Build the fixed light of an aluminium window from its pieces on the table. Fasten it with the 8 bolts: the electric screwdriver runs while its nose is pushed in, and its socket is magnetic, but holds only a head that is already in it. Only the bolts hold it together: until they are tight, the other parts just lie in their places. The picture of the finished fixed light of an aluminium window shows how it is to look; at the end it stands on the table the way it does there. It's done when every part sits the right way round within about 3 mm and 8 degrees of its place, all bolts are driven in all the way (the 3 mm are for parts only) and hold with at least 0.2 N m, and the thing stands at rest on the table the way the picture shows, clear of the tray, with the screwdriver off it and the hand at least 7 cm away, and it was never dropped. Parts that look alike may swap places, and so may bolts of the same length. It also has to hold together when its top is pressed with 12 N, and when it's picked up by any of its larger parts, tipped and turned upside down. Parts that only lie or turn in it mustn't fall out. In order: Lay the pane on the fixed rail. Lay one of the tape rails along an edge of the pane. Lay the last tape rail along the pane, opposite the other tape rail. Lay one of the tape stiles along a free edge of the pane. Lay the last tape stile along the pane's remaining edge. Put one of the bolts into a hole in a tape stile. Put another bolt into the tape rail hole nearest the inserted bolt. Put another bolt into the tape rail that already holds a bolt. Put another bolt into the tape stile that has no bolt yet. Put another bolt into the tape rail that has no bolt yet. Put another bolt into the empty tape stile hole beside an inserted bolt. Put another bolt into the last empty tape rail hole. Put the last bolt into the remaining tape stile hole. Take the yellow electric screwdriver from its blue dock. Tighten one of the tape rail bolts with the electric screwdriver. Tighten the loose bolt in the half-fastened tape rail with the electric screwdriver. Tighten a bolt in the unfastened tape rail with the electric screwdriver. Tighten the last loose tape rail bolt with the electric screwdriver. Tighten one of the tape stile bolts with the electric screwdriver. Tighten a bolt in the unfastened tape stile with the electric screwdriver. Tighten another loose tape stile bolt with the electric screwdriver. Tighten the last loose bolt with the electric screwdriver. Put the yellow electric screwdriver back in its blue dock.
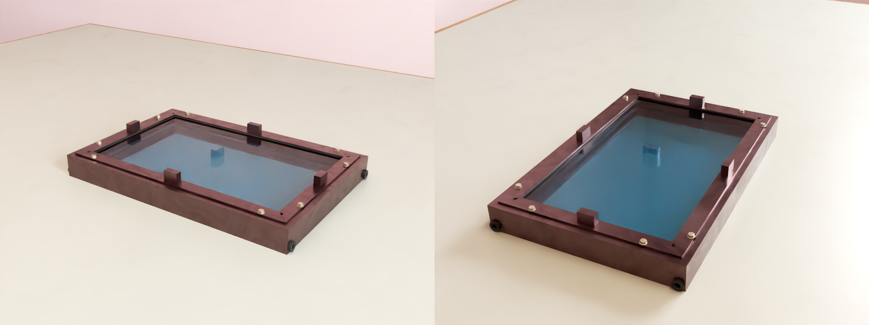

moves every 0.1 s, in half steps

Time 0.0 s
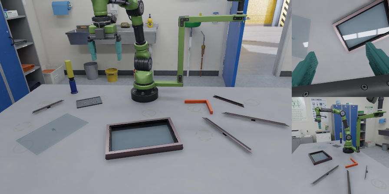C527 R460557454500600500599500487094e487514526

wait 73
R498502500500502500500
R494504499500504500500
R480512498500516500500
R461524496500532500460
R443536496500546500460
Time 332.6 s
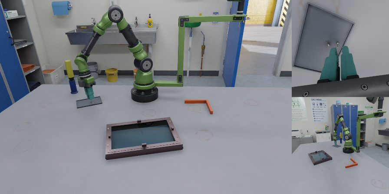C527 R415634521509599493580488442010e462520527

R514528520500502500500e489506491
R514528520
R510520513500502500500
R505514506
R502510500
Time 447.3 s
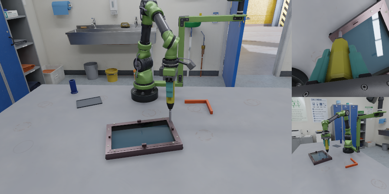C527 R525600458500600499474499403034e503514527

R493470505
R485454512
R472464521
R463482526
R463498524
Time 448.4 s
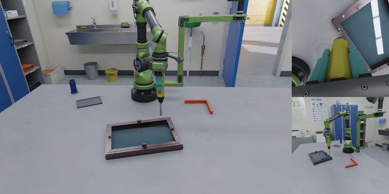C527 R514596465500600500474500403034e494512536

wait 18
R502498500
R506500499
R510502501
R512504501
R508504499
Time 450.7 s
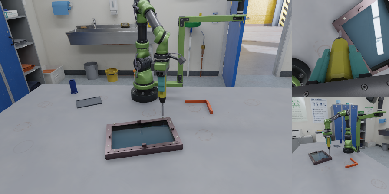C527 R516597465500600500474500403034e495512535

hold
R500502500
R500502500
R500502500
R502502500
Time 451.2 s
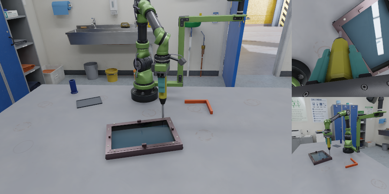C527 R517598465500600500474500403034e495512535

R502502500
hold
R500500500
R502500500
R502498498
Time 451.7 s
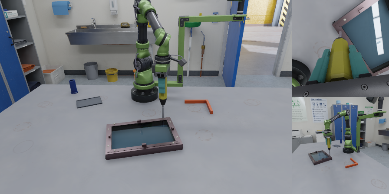C527 R517599465500600500474500403034e496512535

hold
hold
hold
R500500500
hold
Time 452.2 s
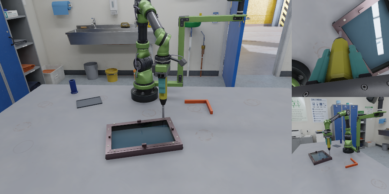C527 R517599465500600500474500403034e496512534

hold
hold
hold
R500500500
hold
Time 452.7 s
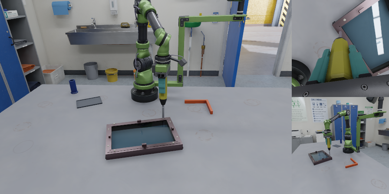C527 R517599465500600500474500403034e496512534

hold
hold
hold
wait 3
R500502500
R500504500
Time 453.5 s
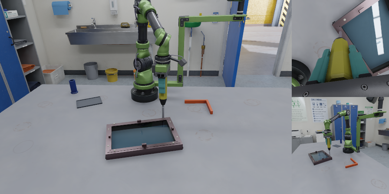C527 R517599465500600500474500403034e496512534

R500506500
R500506500
R500508500
R500508500
R502508500
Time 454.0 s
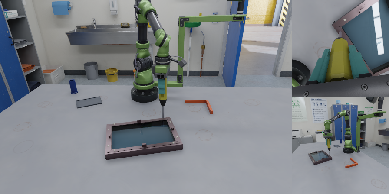C527 R517600465500600500474500403034e496512534

hold
R500508500
hold
hold
R500508498
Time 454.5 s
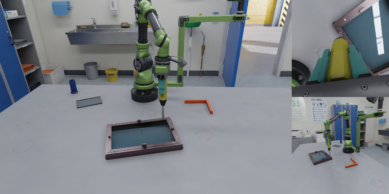C527 R517600465499600500474500403034e496512534

hold
hold
hold
R500508500
hold
R500510500
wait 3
R500512500
hold
hold
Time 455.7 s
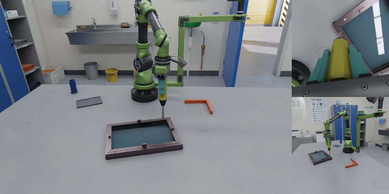C527 R517600465500600501474501403034e496512534

hold
R500512500
hold
hold
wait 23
R500508500
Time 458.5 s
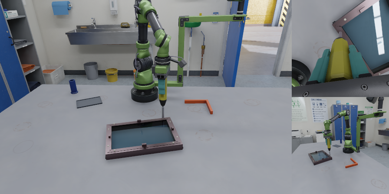C527 R517600465500600501474501403034e496512534

R502498500
R498484500
R492468501
R486468502
R490486501
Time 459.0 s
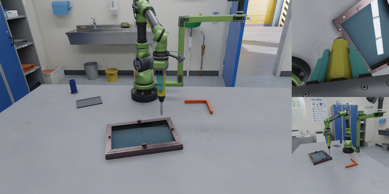C527 R515595466500600500474500403034e494512536

R496502500
hold
hold
hold
hold
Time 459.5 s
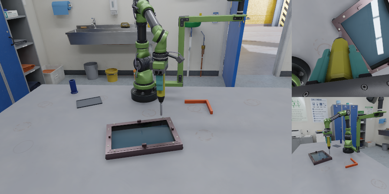C527 R514595466500600500474500403034e494512536

hold
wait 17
R502500500
R506502499
R512504501
R514504500
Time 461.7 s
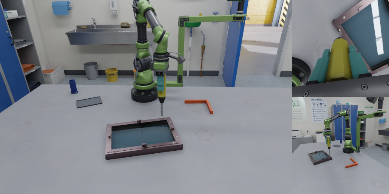C527 R516596466500600500474500403034e494512536

R508502499
R502502500
R500504498
R498504498
R498504498
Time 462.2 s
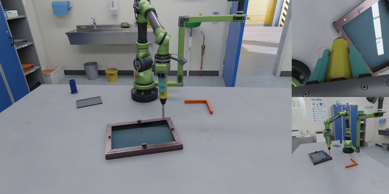C527 R517598465500600500474500403034e495512535

hold
R500502500
hold
hold
R500498498
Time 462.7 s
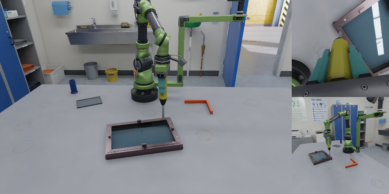C527 R517599465500600500474500403034e496512535

R500500498
R500500498
R500500498
hold
R500500498
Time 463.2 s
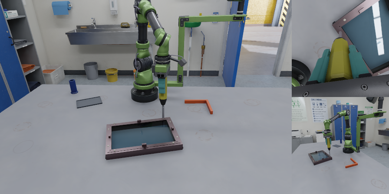C527 R517599465500600500474500403034e496512534

hold
hold
R500500500
R500500502
hold
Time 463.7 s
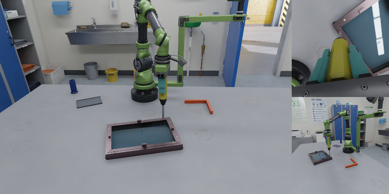C527 R517599465500600500474500403034e496512534

hold
hold
hold
hold
hold
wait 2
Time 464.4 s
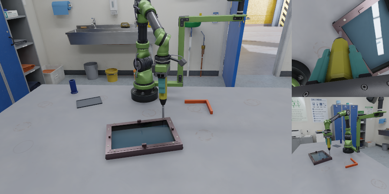C527 R517599465500600500474500403034e496512534

hold
hold
R498502500
R498504500
R500508500
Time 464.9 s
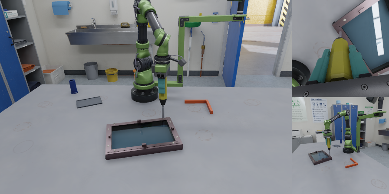C527 R517599465500600500474500403034e496512534

R500508500
R500508500
R500508498
hold
hold
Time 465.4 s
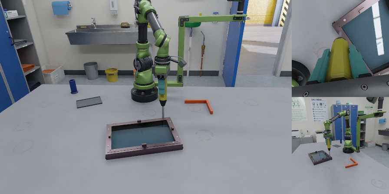C527 R517600465500600500474500403034e496512534

hold
hold
hold
hold
R500506500
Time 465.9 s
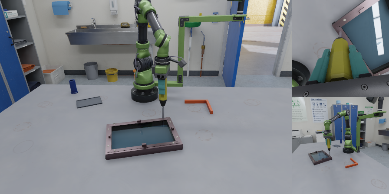C527 R517600465500600500474500403034e496512534

hold
hold
hold
hold
R500506500
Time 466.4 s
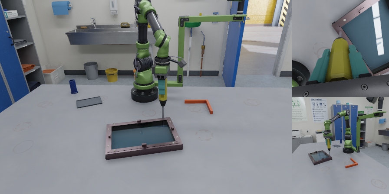C527 R517600465500600500474500403034e496512534

hold
hold
hold
R500506502
hold
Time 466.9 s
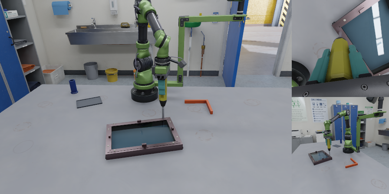C527 R517601465500600500474500403034e496512534

hold
R500506500
hold
hold
hold
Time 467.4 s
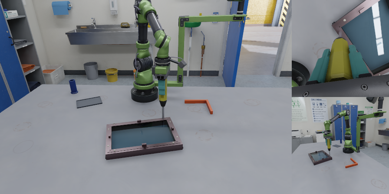C527 R517601465500600500474500403034e496512534

hold
hold
hold
hold
hold
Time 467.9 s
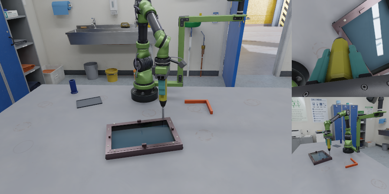C527 R517601465500600500475500403034e496512534

hold
hold
hold
hold
hold
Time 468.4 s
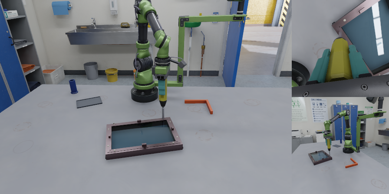C527 R517601465500600500474500403034e496512534

hold
hold
hold
hold
hold
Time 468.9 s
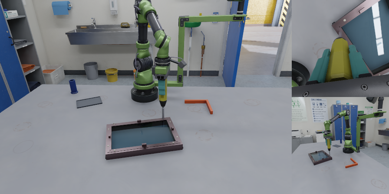C527 R517601465500600500474500403034e496512534

hold
hold
hold
hold
hold
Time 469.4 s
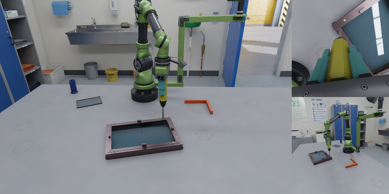C527 R517601465500600500474500403034e496512534

hold
hold
R500498502
R500490502
R500486498
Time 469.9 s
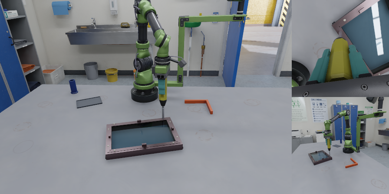C527 R517600465500600499474499403034e496512534

R501480490
R503482471
R506488451
R510490428
R510490412
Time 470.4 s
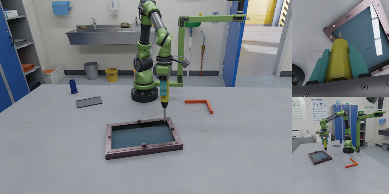C527 R518596452500600500474500403034e502514526

R509490404
R507488403
R507490405
R509494406
R509496422
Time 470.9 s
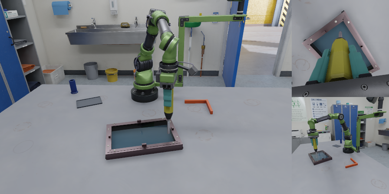C527 R520595426500600500474500403034e512524504

R504498445
R502498468
R504498483
hold
hold
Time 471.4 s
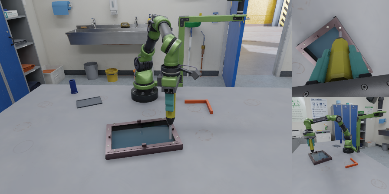C527 R521595419500600500474500403034e513530497

hold
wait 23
R502500498
R506502497
R510504497
R516506496
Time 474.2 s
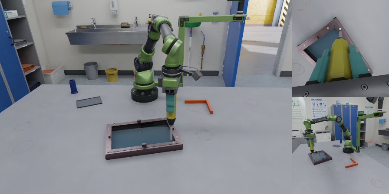C527 R522596419500600500474500403034e514530496

R514504496
R508502497
R502504498
R500504498
R500504500e508504499
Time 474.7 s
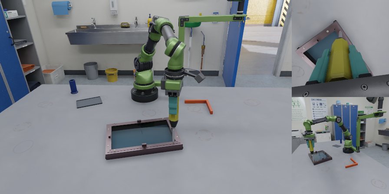C527 R524598418500600500474499403034e515532495

R500504500
R500504500
R500500500
hold
R500498502
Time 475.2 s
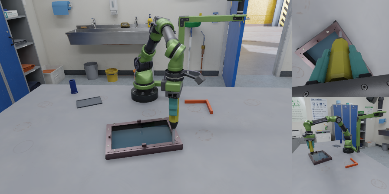C527 R524599418500600500474500403034e516532495

hold
R500496504
hold
R500500502
hold
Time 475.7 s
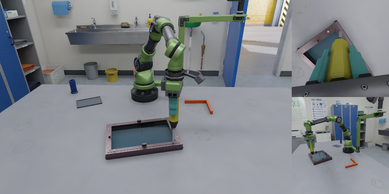C527 R524599419500600499474499403034e516531496

R502498500
hold
R500498498
hold
hold
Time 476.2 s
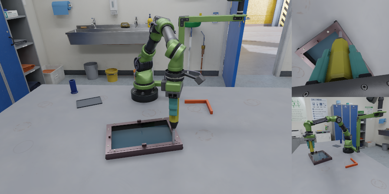C527 R524599419500600500474500403034e516532496

R500498500
hold
hold
hold
hold
hold
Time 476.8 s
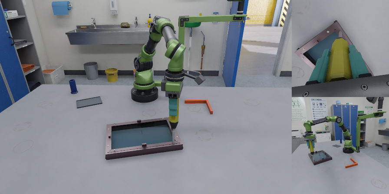C527 R524599419500600500474500403034e516532496

hold
R500498500
R500500500
R500504500
R498506502
R498508502
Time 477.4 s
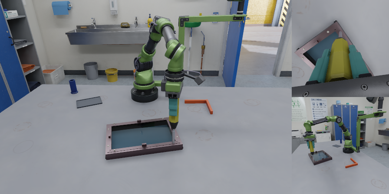C527 R524599419500600499474499403034e516532496

hold
R500508500
hold
hold
hold
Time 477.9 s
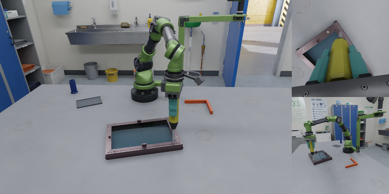C527 R524600419500600499474499403034e516532496

hold
hold
R500508500
hold
hold
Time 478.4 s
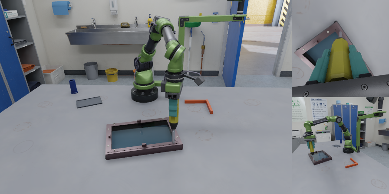C527 R524600419500600499474499403034e516532496

hold
hold
hold
hold
hold
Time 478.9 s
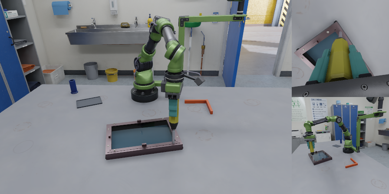C527 R524600419500600499474500403034e516532496

hold
hold
R500506500
hold
R502508500
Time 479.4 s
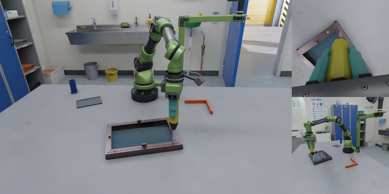C527 R524600419500600500474500403034e516532496

hold
hold
hold
hold
hold
